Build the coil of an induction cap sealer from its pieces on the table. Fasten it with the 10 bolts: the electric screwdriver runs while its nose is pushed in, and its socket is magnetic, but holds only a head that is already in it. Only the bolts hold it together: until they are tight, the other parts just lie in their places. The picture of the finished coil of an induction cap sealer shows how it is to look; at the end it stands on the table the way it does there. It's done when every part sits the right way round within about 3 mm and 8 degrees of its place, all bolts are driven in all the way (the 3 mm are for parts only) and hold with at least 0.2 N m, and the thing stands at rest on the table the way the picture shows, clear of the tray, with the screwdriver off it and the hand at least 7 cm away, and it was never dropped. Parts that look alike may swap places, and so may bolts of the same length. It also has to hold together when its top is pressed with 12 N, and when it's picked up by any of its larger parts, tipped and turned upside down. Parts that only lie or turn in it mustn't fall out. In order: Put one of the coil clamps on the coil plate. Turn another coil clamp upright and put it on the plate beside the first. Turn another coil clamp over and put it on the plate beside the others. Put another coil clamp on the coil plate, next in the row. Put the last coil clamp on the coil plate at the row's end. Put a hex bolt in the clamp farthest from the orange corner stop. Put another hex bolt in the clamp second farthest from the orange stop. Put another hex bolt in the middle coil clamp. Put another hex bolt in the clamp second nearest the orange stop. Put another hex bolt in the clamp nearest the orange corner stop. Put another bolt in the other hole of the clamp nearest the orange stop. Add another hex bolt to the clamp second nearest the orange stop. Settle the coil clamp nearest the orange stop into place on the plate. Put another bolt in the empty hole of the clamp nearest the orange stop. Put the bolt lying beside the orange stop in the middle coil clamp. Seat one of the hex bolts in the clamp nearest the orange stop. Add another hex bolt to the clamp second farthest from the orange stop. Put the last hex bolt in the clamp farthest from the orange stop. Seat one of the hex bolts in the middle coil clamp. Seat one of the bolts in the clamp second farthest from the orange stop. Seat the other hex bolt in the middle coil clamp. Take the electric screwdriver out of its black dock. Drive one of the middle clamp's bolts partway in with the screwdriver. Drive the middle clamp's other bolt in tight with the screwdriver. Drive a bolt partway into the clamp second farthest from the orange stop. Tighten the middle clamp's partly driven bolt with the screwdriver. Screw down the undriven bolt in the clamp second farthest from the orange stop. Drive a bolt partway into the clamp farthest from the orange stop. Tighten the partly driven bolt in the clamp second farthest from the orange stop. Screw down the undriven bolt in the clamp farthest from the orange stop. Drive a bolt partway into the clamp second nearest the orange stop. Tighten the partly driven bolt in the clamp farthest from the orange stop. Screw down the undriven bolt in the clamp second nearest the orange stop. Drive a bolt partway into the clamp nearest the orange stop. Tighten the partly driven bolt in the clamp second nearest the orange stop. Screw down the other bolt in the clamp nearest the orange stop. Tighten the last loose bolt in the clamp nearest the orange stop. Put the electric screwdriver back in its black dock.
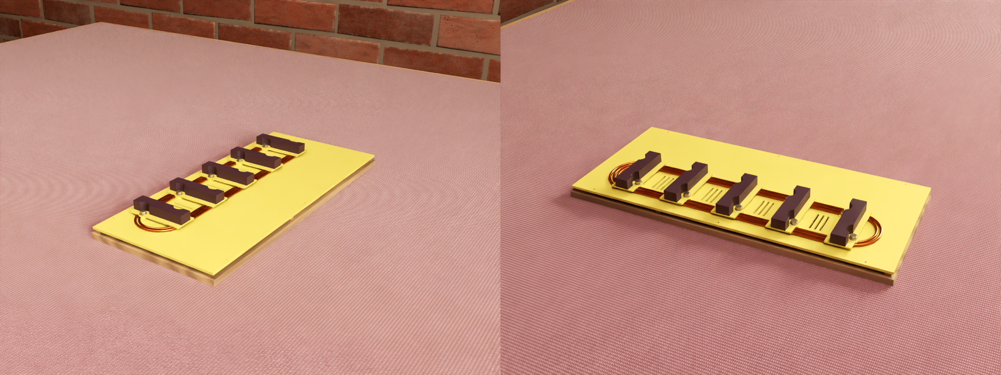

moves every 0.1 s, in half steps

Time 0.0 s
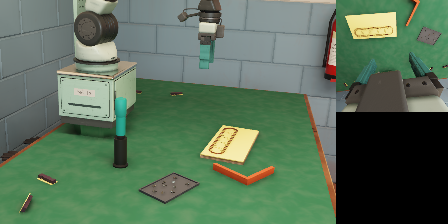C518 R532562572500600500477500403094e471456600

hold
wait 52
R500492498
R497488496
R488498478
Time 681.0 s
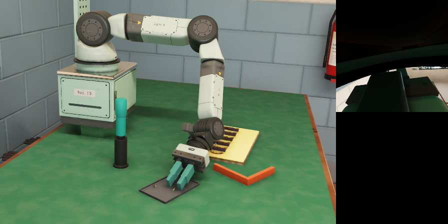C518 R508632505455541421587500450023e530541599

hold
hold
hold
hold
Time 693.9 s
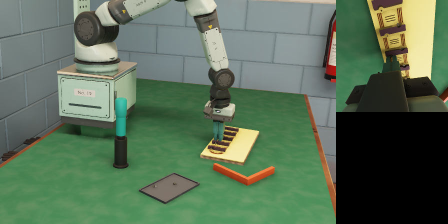C518 R549631592505599512593500463005e511499575

R500500500
hold
hold
hold
hold
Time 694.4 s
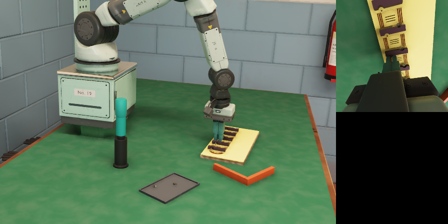C518 R549631592505599513593500463005e511500574

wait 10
R500502500500500500509
hold
R500504500
hold
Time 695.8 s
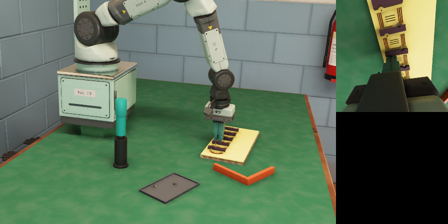C518 R549632592505599513593500463005e511500574

hold
R500500500500500500509
hold
hold
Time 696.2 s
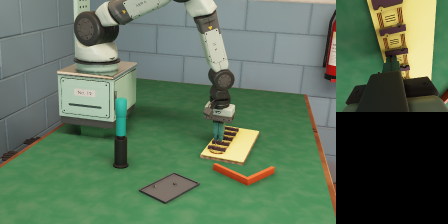C518 R549632592505599513593500463005e511500574

hold
hold
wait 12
R500500500500500500516
hold
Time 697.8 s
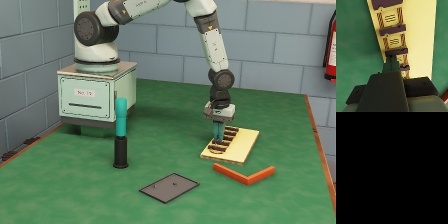C518 R549632592505599513593500463005e511500574

hold
hold
hold
hold
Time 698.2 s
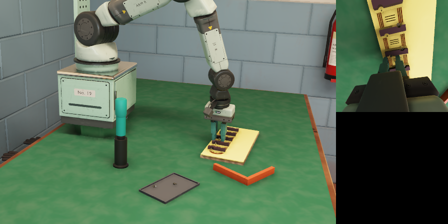C518 R549632592505599513593500463021e511500574

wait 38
R500498498
R500492498
R499484496500500500503
R492474481
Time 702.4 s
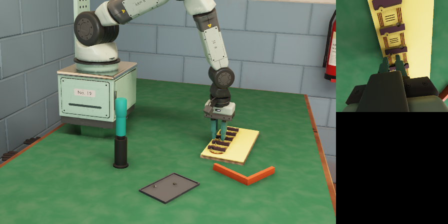C518 R548629591505599513593500464021e510499574

R484468460500500500511
R476476439
R473488422
R471500420500498500500
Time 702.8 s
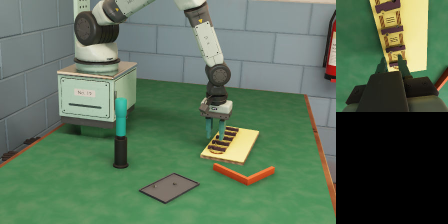C518 R543625577506599513593499464032e502495565

R472506424
R480512445
R490516469
R495516487500500502500
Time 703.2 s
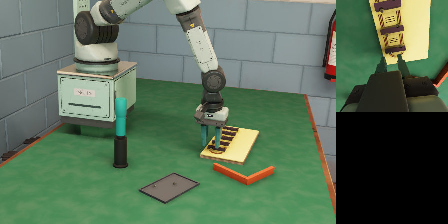C518 R540627567505599513593499464032e496498556

R497512496
R500506500500500500500
hold
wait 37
R498500500500500500493
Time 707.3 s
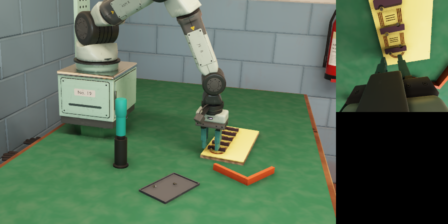C518 R539629566505599513593500464032e497499556

R498500500498500498500
R500502500495500497500
R500504502493500497500
R498506502493500497496
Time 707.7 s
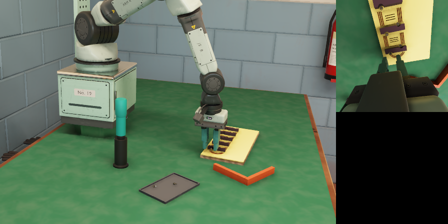C518 R539629566506599510593497464025e498498559

R498506502493500497500
R500504502493500495500
R500504502493500495500
R500504502493500497500
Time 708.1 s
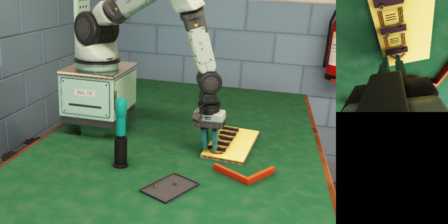C518 R539630567510599505593493465021e502496564

R500504500493500497500
R498504500493502497500
R498502502495502497500
R500500502498500498500
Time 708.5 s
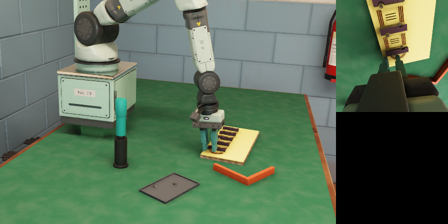C518 R539631567512599500593489464021e506495570

R500500500
hold
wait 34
R502500502
hold
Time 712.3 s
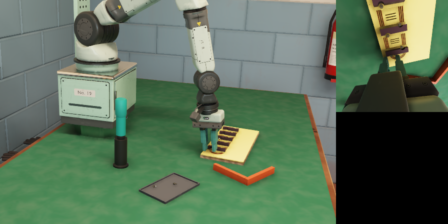C518 R539631567512599500593489465021e506495571

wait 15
R500500500500500500486
hold
hold
hold
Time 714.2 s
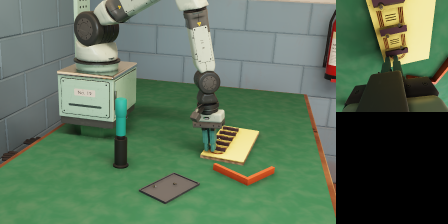C518 R539631567512599500593489465006e506495571

hold
hold
hold
hold
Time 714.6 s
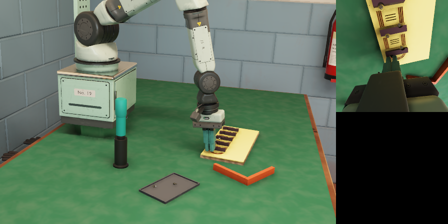C518 R539631567512599500593489465005e506495571

hold
hold
hold
hold
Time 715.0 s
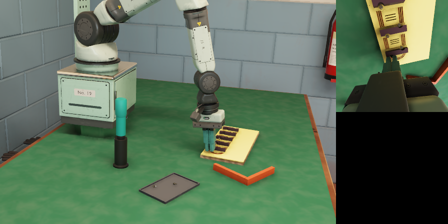C518 R539631567512599500593489465005e506495571

hold
hold
R500498500
hold
R500496500
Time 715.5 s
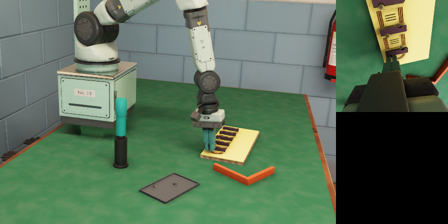C518 R539631567512599500593489465005e506495571

hold
hold
hold
hold
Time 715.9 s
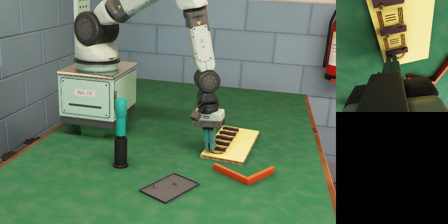C518 R539630567512599500593489465005e506495571

hold
hold
hold
R500500500507500503500
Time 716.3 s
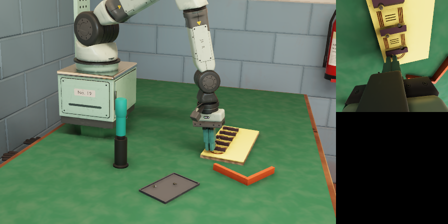C518 R539630568511599501593490465005e506495571

R500502498511500506500
R500502498511500506500
R500502500511500506500
R502500500513498506500
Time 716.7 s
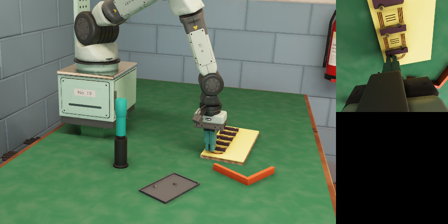C518 R539631567507599508593496464005e500498560

R500500500511498504500
R500500500
hold
hold
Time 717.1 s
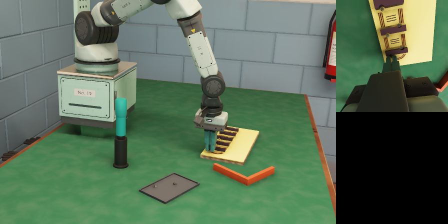C518 R539631567505599513594499465005e497501556

hold
hold
hold
hold
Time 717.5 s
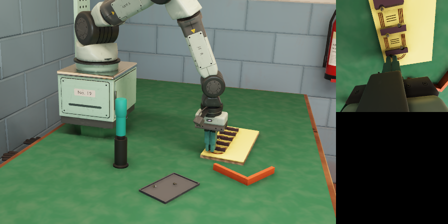C518 R539631567506599513594499465005e497501556

hold
hold
hold
hold
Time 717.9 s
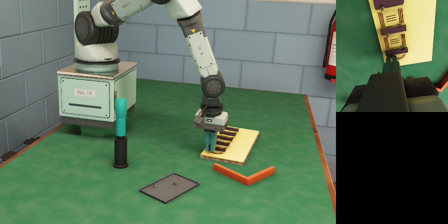C518 R539631567506599513594499465005e497501556

hold
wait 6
R500500500500502500500
R500500500500506498500
hold
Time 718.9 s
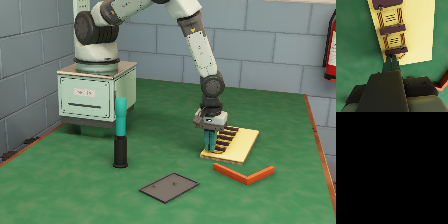C518 R539631567506599513593499463005e498500556

hold
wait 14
R500502500
R500506500
hold
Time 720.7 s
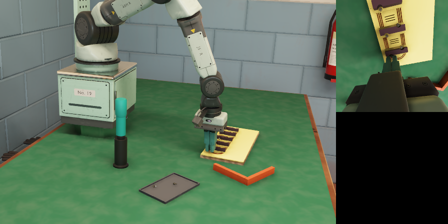C518 R539631567507599513593499462005e498501556

hold
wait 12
R500500500500500500516
hold
hold
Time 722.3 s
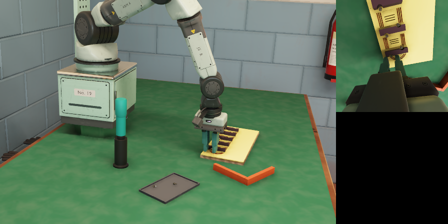C518 R539631567507599513593499462019e498501556

hold
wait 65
R500492498
R497480494500502500500
R490474481496516503500
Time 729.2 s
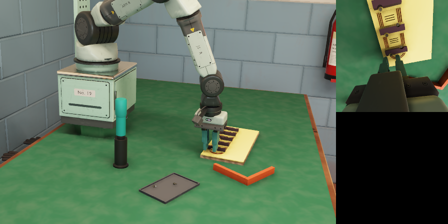C518 R539629567507599513592499462021e497499556

R482472469491530506500
R478478468489542508500
R478486470487550508500
R479492475486554511500
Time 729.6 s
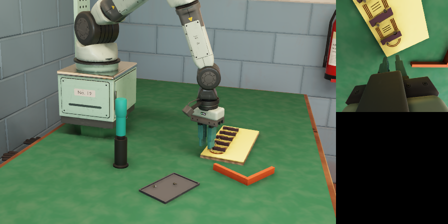C518 R535625560504600504577499436021e498492563

R480494479486554515500
R482496479488554514500
R482496479491554516500
R482496481493552518500
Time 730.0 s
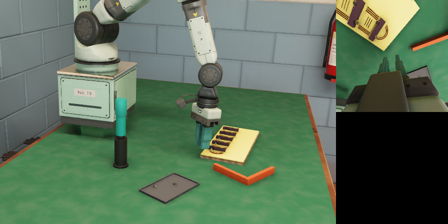C518 R530624555493600496545499411021e503491572

R484496481495554517500
R484496481495554517500
R484496479497554519505
R486498480499552518500
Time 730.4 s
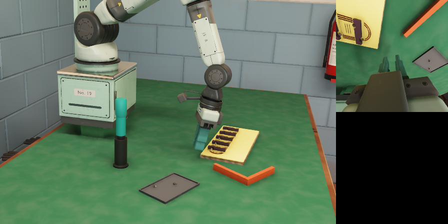C518 R527623551478598499505500400021e507494573

R487500482501552518500
R489498484503552518496
R488498480505554517497
R488498480507554517500
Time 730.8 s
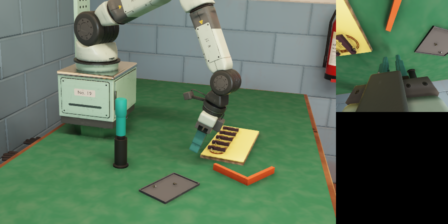C518 R524622547467594512466500406023e508500569

R488498480509554517500
R490500479511554514500
R492500477511554514500
R492500477513554514500
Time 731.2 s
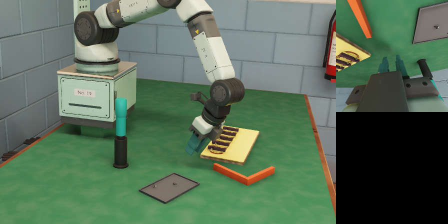C518 R522622542466588533431500428023e506508560

R490498479514554512500
R490500478516552509500
R491500475518554507500
R491500475517552505500
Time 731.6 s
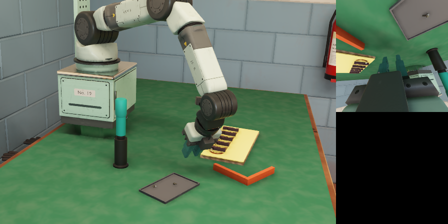C518 R520622537477580555408501462023e500515550

R489500474517554505500
R491500475519552503500
R491500473518554501500
R489502474518554499500
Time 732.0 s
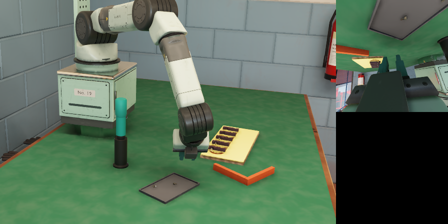C518 R518622532502571570400501502023e490521540

R489502472518554499500
R489502472518554497500
R491502471517554493500
R491502471517554491500
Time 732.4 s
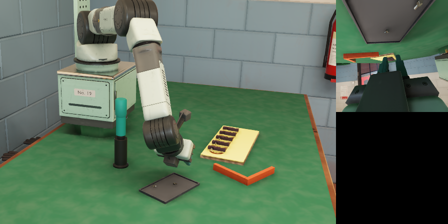C518 R516622525533561572409500542023e477524532

R489504472517554491500
R487506472514552489500
R487508472512552488500
R484514466512554488500
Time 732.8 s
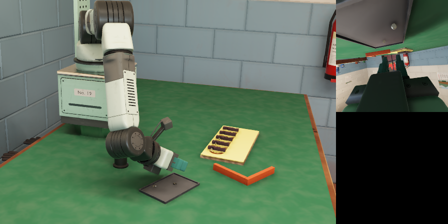C518 R513623519565549559433500574023e463526527

R481522465510552486500
R485530472506538489500
R491532483503520493500
R495528493502508498500
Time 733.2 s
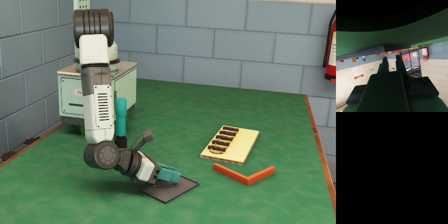C518 R510629513582540540456500590023e451532524

R500516498
hold
R500502500
hold
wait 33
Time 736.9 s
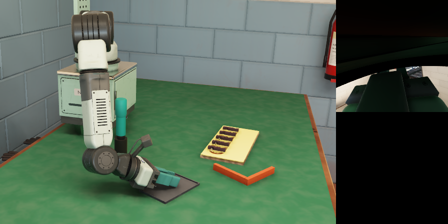C518 R510631513583540539457500590023e451534523

R500500500500500500484
hold
hold
hold
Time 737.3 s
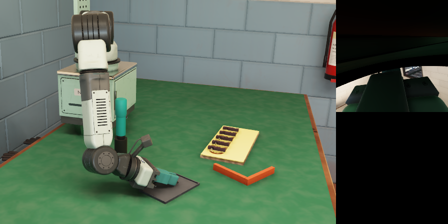C518 R510631513583540539457500590005e451534523

hold
hold
hold
hold
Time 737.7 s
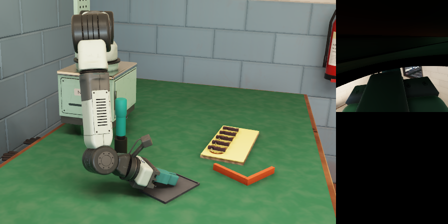C518 R510631513583540539457500590005e451534523

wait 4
R500500500500500500497
hold
hold
R500500500500500500509
